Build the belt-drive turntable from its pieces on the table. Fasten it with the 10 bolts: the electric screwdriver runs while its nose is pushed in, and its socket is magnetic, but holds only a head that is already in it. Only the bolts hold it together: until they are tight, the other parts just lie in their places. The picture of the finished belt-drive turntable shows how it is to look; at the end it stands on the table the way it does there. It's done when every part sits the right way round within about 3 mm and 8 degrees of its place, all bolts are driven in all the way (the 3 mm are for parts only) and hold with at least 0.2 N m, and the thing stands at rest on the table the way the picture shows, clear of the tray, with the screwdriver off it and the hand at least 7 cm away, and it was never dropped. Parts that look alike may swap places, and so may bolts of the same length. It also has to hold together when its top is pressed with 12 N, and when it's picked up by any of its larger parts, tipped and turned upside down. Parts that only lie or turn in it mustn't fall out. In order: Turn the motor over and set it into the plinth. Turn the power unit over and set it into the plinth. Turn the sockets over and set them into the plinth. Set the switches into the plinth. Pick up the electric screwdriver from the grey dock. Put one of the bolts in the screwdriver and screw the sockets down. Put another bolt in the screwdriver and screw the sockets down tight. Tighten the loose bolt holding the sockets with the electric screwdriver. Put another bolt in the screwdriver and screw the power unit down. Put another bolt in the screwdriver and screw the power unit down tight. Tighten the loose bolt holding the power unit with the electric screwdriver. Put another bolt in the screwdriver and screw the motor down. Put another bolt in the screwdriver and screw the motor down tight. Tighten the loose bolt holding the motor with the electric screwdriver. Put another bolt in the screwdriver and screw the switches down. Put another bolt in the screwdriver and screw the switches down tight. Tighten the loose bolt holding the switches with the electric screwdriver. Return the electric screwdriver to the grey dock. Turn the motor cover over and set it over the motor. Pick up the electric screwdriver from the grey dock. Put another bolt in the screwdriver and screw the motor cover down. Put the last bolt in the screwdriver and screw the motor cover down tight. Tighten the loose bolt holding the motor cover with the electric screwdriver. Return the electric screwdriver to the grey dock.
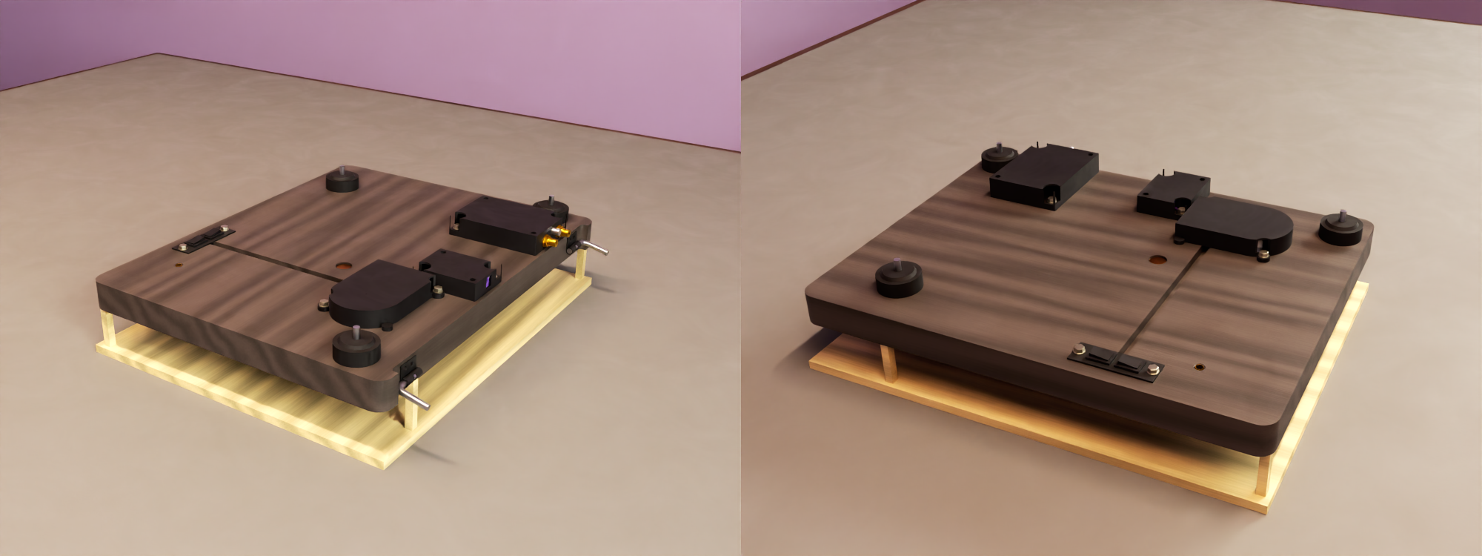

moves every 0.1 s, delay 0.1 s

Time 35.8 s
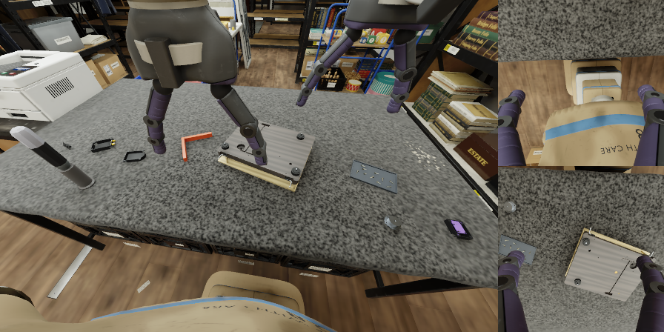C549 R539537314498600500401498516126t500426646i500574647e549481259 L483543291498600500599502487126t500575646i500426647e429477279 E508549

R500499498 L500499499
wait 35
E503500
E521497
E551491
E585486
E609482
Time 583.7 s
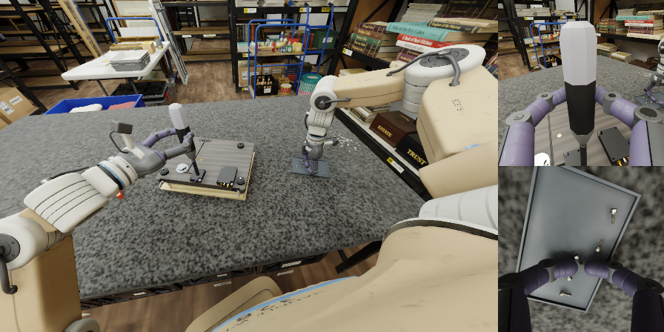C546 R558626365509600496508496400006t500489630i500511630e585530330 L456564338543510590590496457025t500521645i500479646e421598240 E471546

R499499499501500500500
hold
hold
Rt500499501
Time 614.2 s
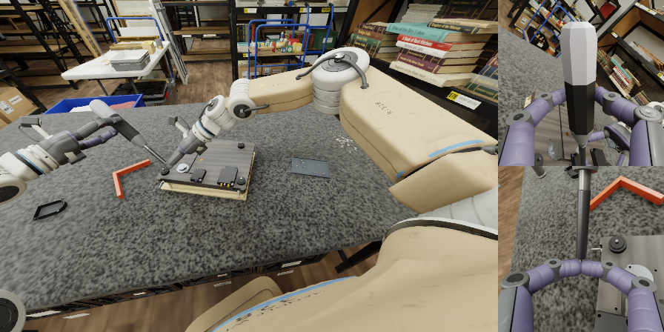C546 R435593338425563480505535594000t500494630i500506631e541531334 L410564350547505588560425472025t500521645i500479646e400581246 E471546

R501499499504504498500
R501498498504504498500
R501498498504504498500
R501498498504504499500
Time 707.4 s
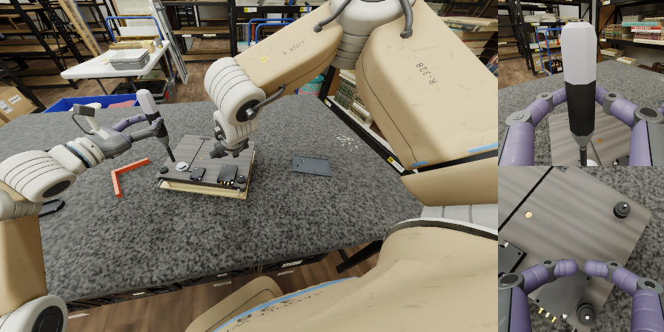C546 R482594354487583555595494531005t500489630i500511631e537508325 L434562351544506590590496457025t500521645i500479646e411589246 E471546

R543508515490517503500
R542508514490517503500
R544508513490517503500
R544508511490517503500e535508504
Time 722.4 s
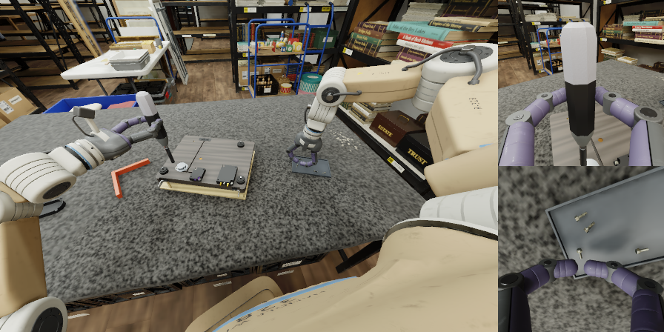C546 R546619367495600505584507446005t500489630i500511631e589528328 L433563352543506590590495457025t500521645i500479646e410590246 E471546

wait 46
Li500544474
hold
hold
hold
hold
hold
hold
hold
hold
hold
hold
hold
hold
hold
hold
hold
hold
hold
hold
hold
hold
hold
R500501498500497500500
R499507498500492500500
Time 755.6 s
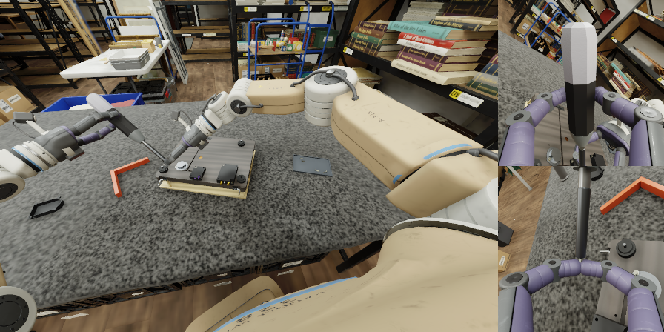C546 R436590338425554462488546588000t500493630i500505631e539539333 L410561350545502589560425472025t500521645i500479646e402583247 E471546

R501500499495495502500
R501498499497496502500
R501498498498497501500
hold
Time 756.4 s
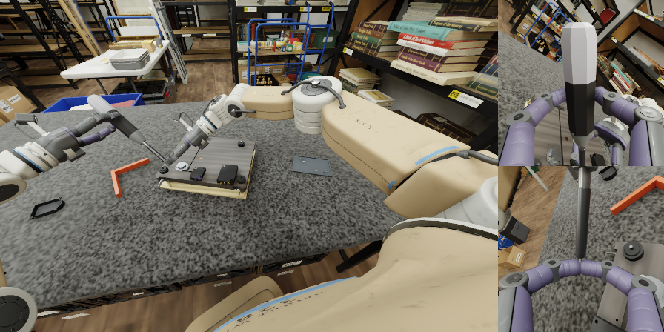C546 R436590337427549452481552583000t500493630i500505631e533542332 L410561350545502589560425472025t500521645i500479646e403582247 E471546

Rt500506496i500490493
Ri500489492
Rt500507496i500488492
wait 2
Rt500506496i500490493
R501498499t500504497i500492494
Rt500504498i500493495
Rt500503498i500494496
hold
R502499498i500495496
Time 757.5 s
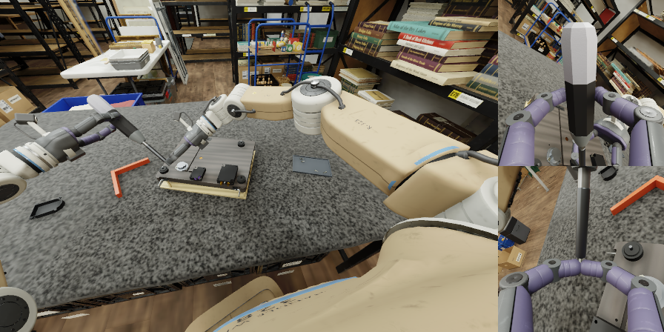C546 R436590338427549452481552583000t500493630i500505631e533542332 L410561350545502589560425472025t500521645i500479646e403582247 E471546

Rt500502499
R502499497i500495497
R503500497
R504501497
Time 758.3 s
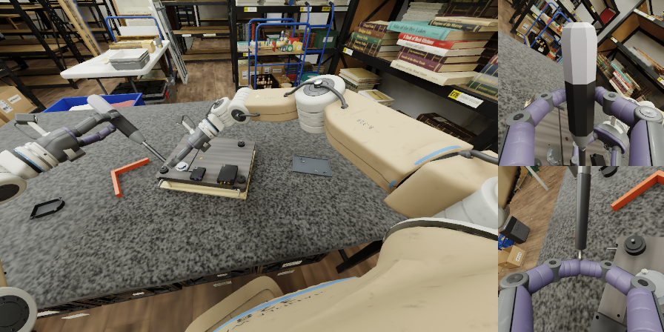C546 R437592336427549452481552583000t500493630i500504630e535542333 L410561350545502589560425472025t500521645i500479646e403582247 E471546

hold
R502500498
hold
hold
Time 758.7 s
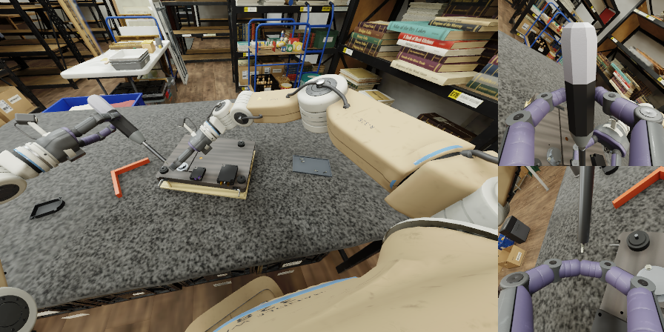C546 R438593335427549452481552583000t500494630i500504630e537542333 L410561350545502589560425472025t500521645i500479646e403582247 E471546

hold
hold
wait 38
R502498499
R506495502t500496500i500503500
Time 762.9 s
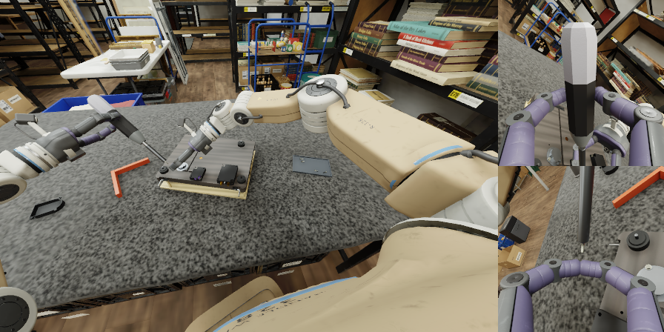C546 R438593335427549452481552583000t500494630i500504630e537542333 L410561350545502589560425472025t500521645i500479646e403582247 E471546

R511492506t500486502i500515501
R519489511501502500500t500478501i500524501 L508497499502500504500
R527487514501506499500t500481501i500522501 L515496499504500508500
R531491510501516497500 L520495498505501511500
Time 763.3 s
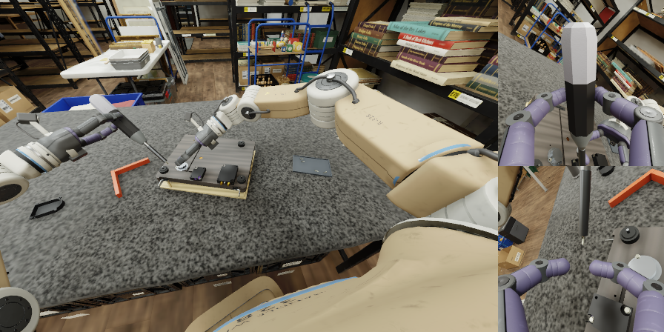C546 R444590339426549455483552584028t500476631i500521631e542540334 L412561350545502589563428471025t500521645i500479646e403583247 E471546

R533496504501526495500e557482504 L521494498506501513500
R535500501501532493500 L522494498507500514500i500545471
R538501499501539491500 L525494498508500516500
R542504498500545490500t500500499 L528496499508500518500
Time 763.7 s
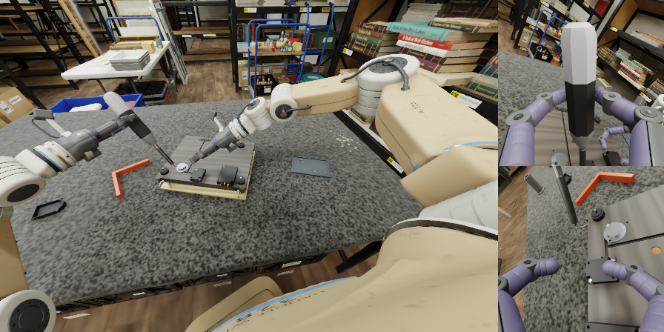C546 R458591343418556488523551583044t500469631i500530631e565534335 L421561350544503590576445464025t500521645i500479646e407586247 E471546

R544503498499548489500e518480493 L530494499509500519500e510509503
R541503499497546490500 L529495498508501518500
R537503501497544491500e466471499 L526495497508501517500
R532502502497540492500 L524493497508500516500
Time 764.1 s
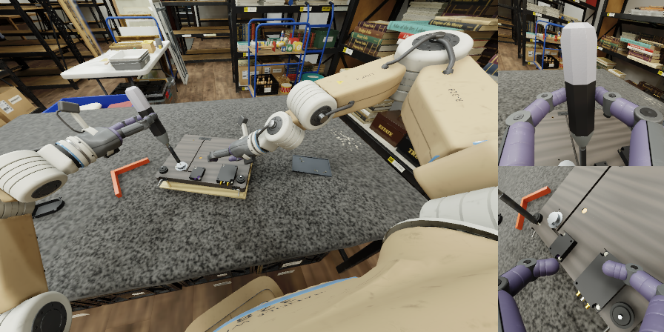C546 R477592345437568538577546544044t500469630i500530631e575525332 L433559350544504590587474458025t500521645i500480646e412589247 E471546

R533502502495541492500 L521499498506500513500
R535502503493543493500e429458480 L515504498505500509500i500544472
R538502505493547494500e436462473 L510508498503500506500
R539502506492548495500e453472474 L504509497501500503500
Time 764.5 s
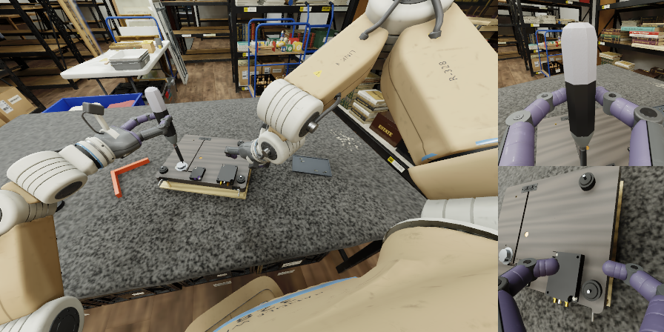C546 R494595348474577558590541487044t500469630i500530631e552509328 L441560350543504590590493457025t500521645i500480646e416591246 E471546

R541502505491550496500 L501507498
R542502505490550498500e488493492 L500502499
R536502505490549501500e496497497
R525499505490549503500
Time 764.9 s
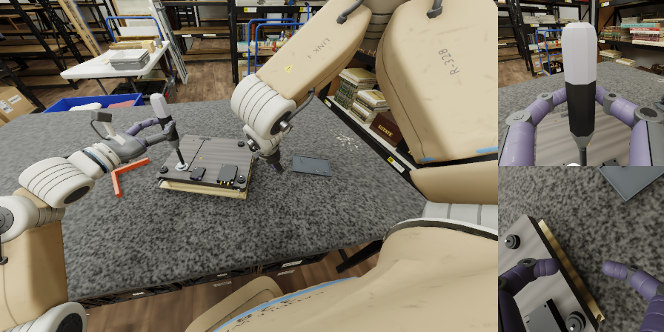C546 R514597352517585549556532424044t500469630i500530631e540501321 L442563350543505590590495457025t500521645i500480646e417593245 E471546

R513496506491549505500
R503493506493548507500e490507501
R496491507495548508500e486505499
R493490507496548509500
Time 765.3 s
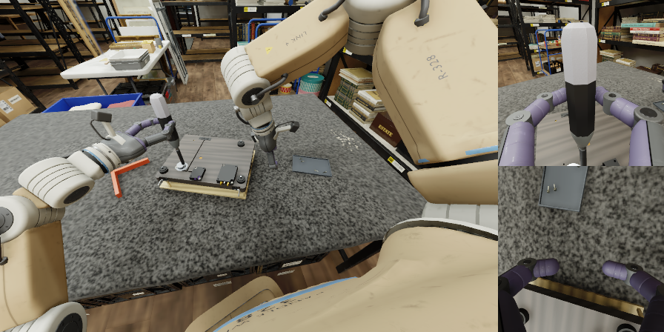C546 R520595354534592517486523404044t500469630i500530631e540502322 L442563350543505590590495457025t500521645i500480646e417593245 E471546

R493491506498547510500e492509503
R494490507500547510500
R495489506501547510500e504506505
R495491506503548510500
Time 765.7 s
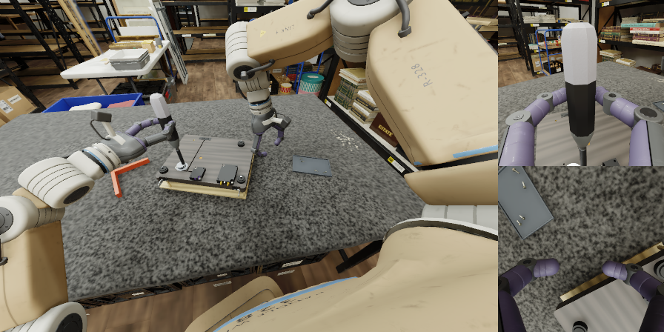C546 R518592356523597493423514438044t500469630i500530631e538505323 L442563350543505590590495457025t500521645i500480646e417593245 E471546

R495491506505548509500e517504508
R495491505506547508500e520500505
R494491504507545506500
R494492503507541505500
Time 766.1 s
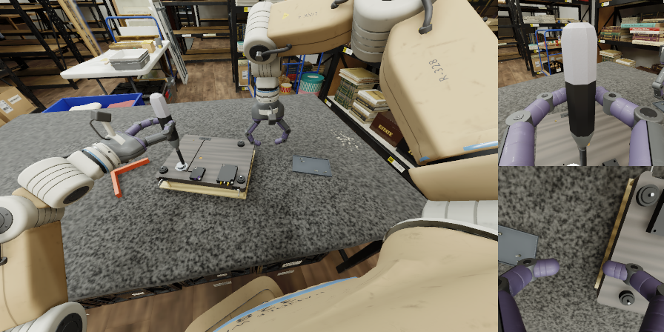C546 R514589358504600491400504507044t500469630i500530631e546505326 L442563350543505590590495457025t500521645i500480646e417593245 E471546

R495493502506533504500e515500503
R497494501505524503500
R498496499503514502500e503497498
R499498499501506501500
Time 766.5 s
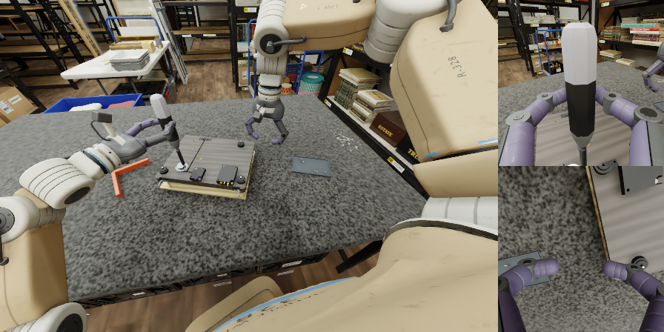C546 R512587359496600500413497549044t500469630i500530631e554506327 L442564350543505590590495457025t500521645i500480646e417593244 E471546

hold
hold
hold
hold
hold
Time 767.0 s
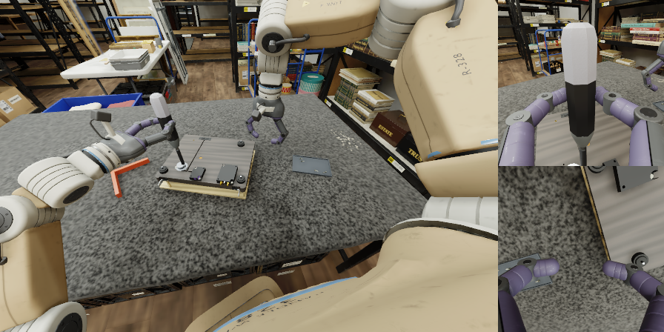C546 R512586359496600500414496552044t500469630i500530631e554505326 L442563350543505590590495457025t500521645i500480646e417593245 E471546

hold
hold
Lt500471486
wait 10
Li500544473
hold
hold
hold
hold
hold
hold
hold
hold
hold
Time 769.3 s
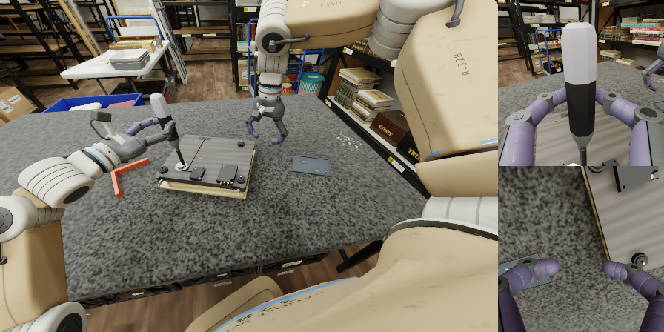C546 R512586359496600500414496552044t500469630i500530631e554505326 L442563350543505590590495457025t500521645i500480646e417593245 E471546

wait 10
L499501499
L498505499
L498505499
L498503499
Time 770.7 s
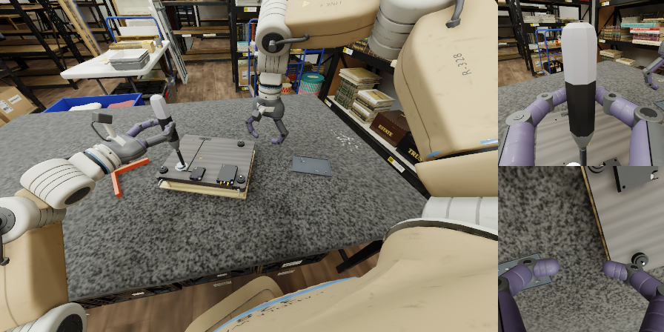C546 R512586359496600500414496552044t500469630i500530631e554505326 L441565350543505590590495457025t500521645i500480646e417594244 E471546

hold
hold
hold
hold
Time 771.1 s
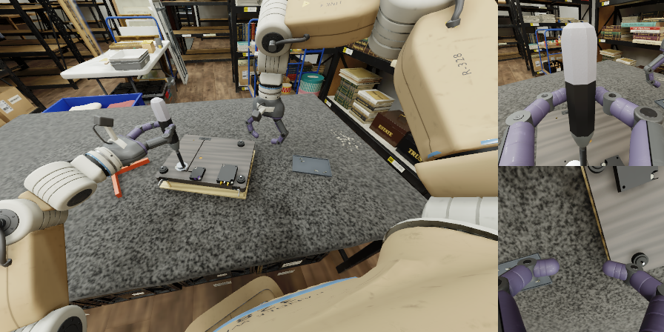C546 R512586359496600500414496552044t500469630i500530631e554505326 L441566350543505590590495457025t500521645i500480646e417594244 E471546

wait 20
L501499499
hold
L500499498
hold
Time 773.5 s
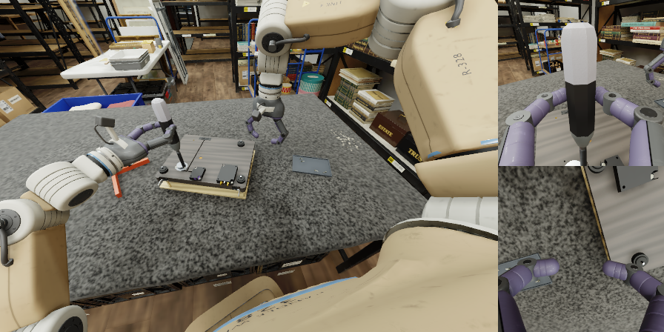C546 R512586359496600500414496552044t500469630i500530631e554505326 L441566350543505590590495457025t500521645i500480646e417594244 E471546

hold
L500499499
hold
L500499498
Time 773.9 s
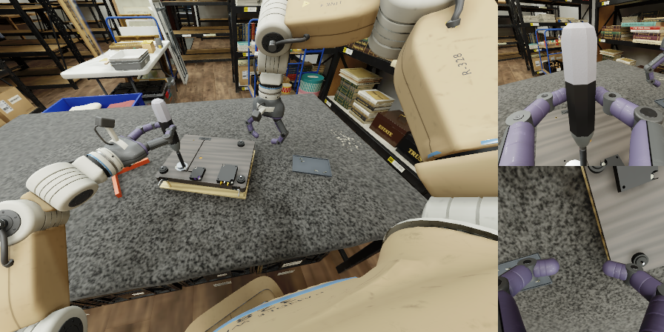C546 R512586359496600500414496552044t500469630i500530631e554505326 L441567350543505590590495457025t500521645i500480646e417594243 E471546

L499499498
L499499498
L500499498
L500499498
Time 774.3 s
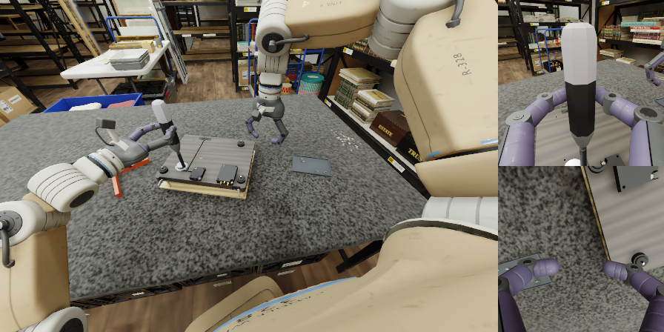C546 R512586359496600500414496552044t500469630i500530631e554505326 L441567350543505590590495457025t500521645i500480646e417595243 E471546

L500499498
L500499498
L500499498
L500499498
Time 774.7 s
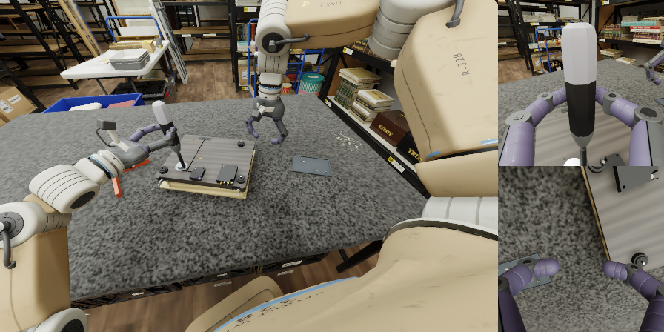C546 R512586359496600500414496552044t500469630i500530631e554505326 L441568350543505590590495457025t500521645i500480646e417595243 E471546

L500500499
hold
L500499498
hold
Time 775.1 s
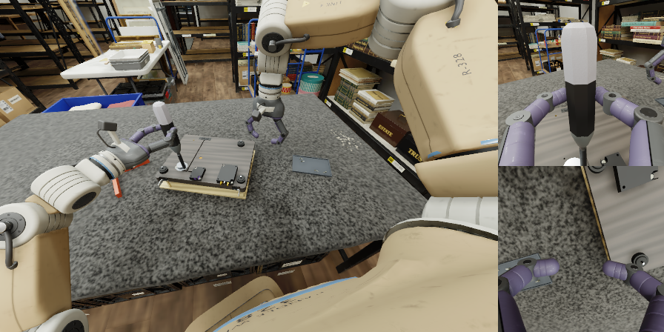C546 R512586359496600500414496552044t500469630i500530631e554505326 L441568350543504590590495457025t500521645i500480646e417595243 E471546

hold
L500498499
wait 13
L499500498
L499501498
L500502498
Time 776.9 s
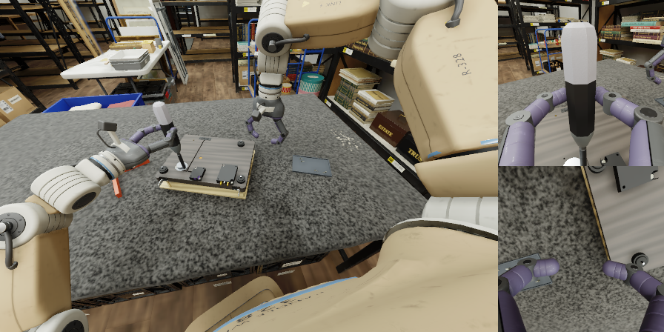C546 R512586359496600500414496552044t500469630i500530631e554505326 L441569350543504590590495457025t500521645i500480646e417595243 E471546

L500503499
hold
hold
L500502498
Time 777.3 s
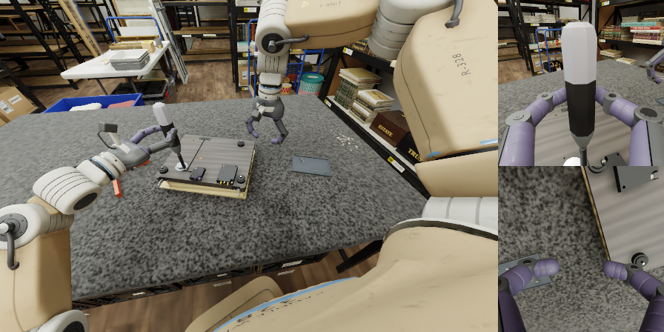C546 R511586359496600500414496552044t500469630i500530631e554505326 L441569350543504590590495457025t500521645i500480646e417596242 E471546

L500503498
hold
Li500543474
hold
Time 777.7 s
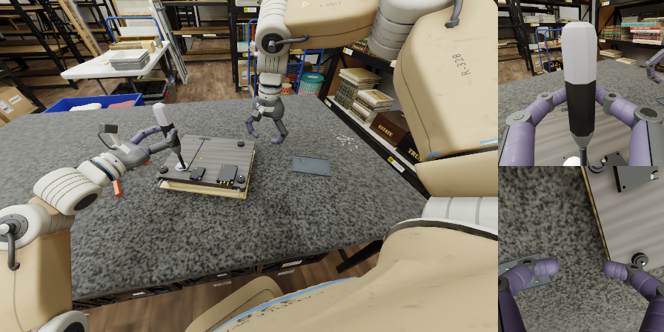C546 R511586359496600500414496552044t500469630i500530631e554505327 L441569350543504590590495457025t500521645i500480646e417596242 E471546

L500503499
hold
hold
hold
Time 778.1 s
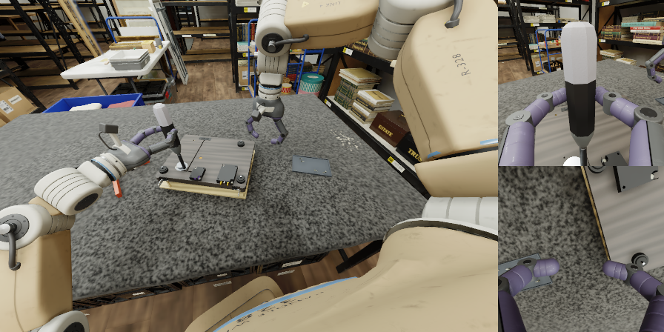C546 R511586359496600500414496552044t500469630i500530631e554505327 L441570351543504590590495457025t500521645i500480646e418596242 E471546

L500503498
hold
hold
hold
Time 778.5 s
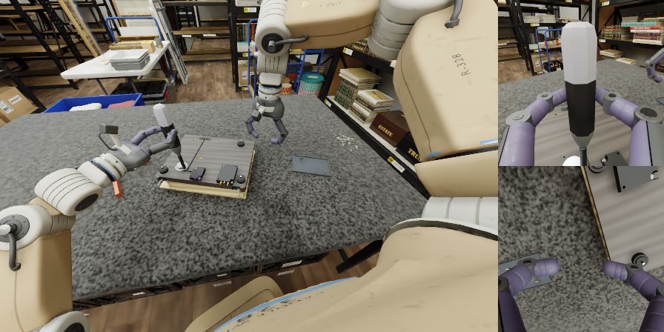C546 R511586359496600500414496552044t500469630i500530631e554505327 L441570350543504590590495457025t500521645i500480646e418596242 E471546

hold
L500503499
hold
hold
